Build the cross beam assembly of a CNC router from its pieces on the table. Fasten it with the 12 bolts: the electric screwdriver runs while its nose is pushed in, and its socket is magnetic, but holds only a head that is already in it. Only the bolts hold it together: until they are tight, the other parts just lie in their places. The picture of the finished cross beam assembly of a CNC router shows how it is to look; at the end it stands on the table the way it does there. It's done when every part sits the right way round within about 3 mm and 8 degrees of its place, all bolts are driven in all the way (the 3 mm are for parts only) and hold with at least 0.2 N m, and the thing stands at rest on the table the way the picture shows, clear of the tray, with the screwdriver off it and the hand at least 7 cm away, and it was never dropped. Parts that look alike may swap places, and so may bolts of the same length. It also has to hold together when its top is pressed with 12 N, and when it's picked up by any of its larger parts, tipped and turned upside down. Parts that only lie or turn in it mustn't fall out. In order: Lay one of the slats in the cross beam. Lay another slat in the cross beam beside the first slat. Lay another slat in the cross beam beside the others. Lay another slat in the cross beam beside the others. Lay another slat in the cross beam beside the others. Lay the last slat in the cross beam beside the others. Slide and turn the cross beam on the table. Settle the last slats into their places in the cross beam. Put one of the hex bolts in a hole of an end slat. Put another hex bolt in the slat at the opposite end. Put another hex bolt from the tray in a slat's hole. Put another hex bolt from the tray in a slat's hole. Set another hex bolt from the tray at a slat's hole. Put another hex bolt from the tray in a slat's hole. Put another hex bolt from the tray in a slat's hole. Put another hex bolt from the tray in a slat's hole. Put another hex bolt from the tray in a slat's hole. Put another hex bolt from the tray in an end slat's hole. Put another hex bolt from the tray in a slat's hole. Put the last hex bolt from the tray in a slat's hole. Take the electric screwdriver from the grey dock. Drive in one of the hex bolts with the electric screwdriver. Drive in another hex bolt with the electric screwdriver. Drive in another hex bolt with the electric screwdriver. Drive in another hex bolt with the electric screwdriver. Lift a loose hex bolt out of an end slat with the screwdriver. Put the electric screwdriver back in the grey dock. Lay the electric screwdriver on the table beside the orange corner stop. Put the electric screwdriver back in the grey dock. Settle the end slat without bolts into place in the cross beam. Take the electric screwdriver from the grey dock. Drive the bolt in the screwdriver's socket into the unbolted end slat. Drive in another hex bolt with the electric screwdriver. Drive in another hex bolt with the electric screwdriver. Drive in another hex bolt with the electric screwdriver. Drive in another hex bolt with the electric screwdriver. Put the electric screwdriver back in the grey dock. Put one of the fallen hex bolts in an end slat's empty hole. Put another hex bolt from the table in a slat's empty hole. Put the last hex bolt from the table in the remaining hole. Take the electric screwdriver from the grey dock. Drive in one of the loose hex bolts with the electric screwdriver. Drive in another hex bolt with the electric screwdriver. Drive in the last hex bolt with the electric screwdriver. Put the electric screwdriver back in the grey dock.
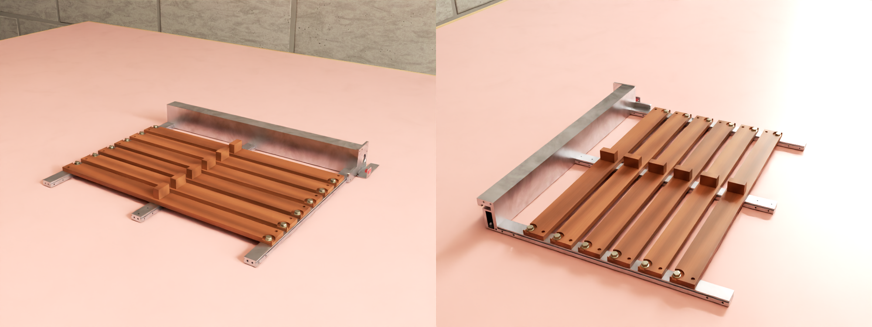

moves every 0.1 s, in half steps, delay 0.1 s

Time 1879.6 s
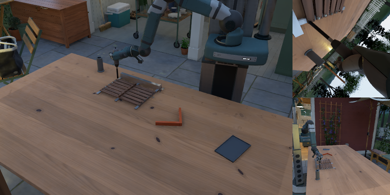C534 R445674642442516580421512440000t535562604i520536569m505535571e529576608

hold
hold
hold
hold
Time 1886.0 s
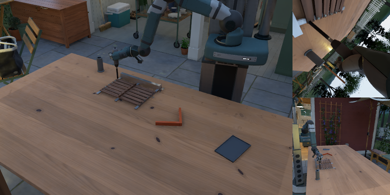C534 R445674642442516580421513440000t535562604i520536569m506535571e529577608

hold
hold
hold
hold
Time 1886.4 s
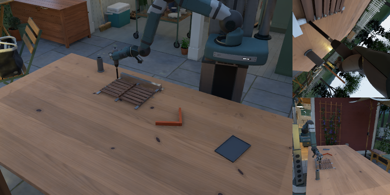C534 R445674642442516580421513440000t535562604i520536569m506535571e529577608

hold
hold
hold
hold
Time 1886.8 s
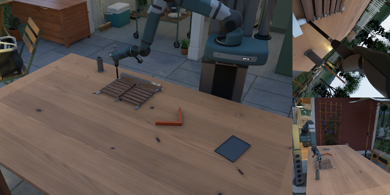C534 R445674642442516580421513440000t535562604i520536569m506535571e529577608

hold
hold
hold
hold
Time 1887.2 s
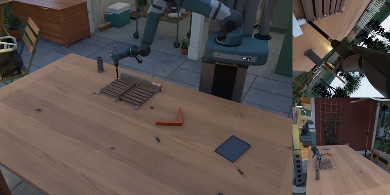C534 R445674642442516580421513440000t535562604i520536569m506535571e529577608

hold
hold
hold
hold
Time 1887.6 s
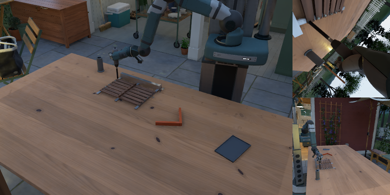C534 R445674642442516580421513440000t535562604i520536569m506535571e529577608

hold
hold
R500500500
R500498500
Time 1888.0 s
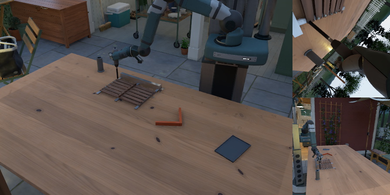C534 R445674642442516580421513440000t535562604i520536569m506535571e529577608

R501496502
R503496501
R504496498
R502498499
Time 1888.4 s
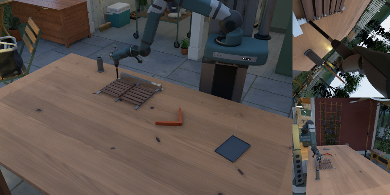C534 R445674642442516580421513440000t535562604i520536569m506535571e529576608

R498498501
hold
hold
hold
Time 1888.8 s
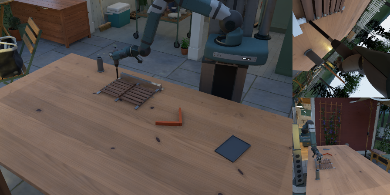C534 R445674642442516580421513440000t535562604i520536569m506535571e529576608

hold
hold
Rm500507483
hold
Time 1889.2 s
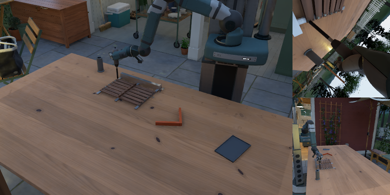C534 R445674642442516580421513440000t535562604i520536569m506535571e529576608

hold
hold
hold
hold
hold
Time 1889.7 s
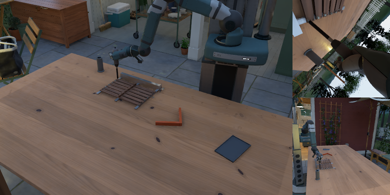C534 R445674642442516580421512440000t535562604i520536569m505535571e529576608

hold
hold
hold
hold
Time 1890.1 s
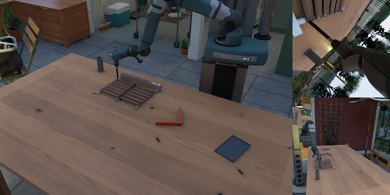C534 R445674642442516580421512440000t535562604i520536569m505535571e529576608

hold
hold
R504498500
R506498499
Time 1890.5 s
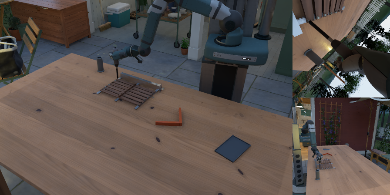C534 R445674642442516580421512440000t535562604i520536569m505535571e529576608

R506498499
R504498503
hold
hold
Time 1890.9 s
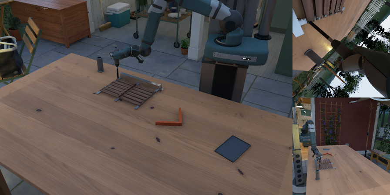C534 R446674642442515580421512441000t535562604i520536569m505535571e530576608

hold
hold
hold
hold
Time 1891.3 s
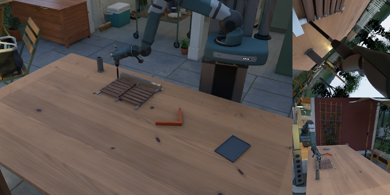C534 R446674643443515580420512441000t535562604i520536569m505535571e530576608

hold
Ri500510489
hold
hold
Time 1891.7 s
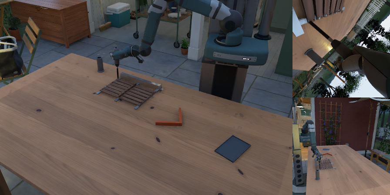C534 R446674643443516580420512441000t535562604i520536569m505535571e530576608

hold
hold
hold
hold
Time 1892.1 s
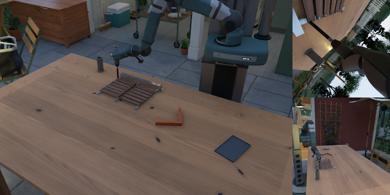C534 R446674643443515580420512441000t535562604i520536569m505535571e530576608

hold
hold
R501500497
R501500493
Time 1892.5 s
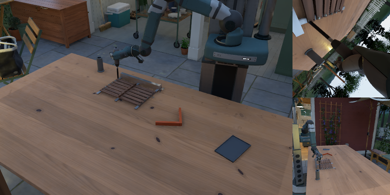C534 R446674643443515580420512441000t535562604i520536569m505535571e530576608

R500498491
R502498495
R503498496
hold
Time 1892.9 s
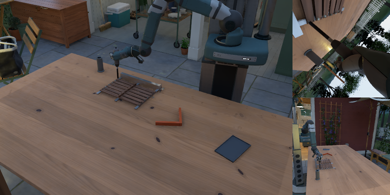C534 R446674642442515580421512440000t535562604i520536569m505535571e530576608

hold
hold
hold
R501500497497500499500
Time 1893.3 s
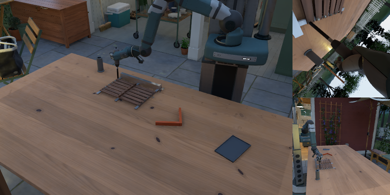C534 R446674642442515580421512440000t535562604i520536569m505535571e530576608

hold
Rm501508484
hold
hold
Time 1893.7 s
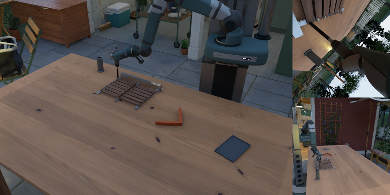C534 R446674641442515580421512440000t535562604i520536569m505535571e529576608

hold
hold
hold
hold
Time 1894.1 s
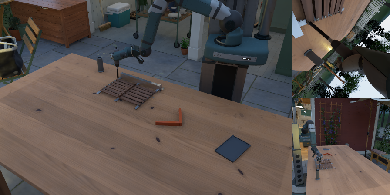C534 R446674641442515580421512440000t535562604i520536569m506535571e529576608

hold
hold
hold
R499498498
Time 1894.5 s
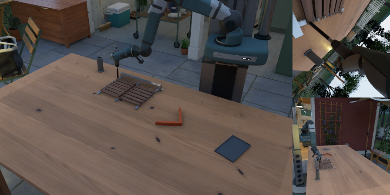C534 R446674641442515580421512440000t535562604i520536569m506535571e529576608

R496500500
R495500498
R496498497
R498498496
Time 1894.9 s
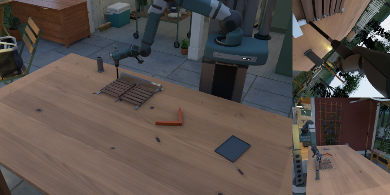C534 R445674641442515580421512440000t535562604i520536569m506535571e529576608

hold
R501498497497500499500
Rm500508484
hold
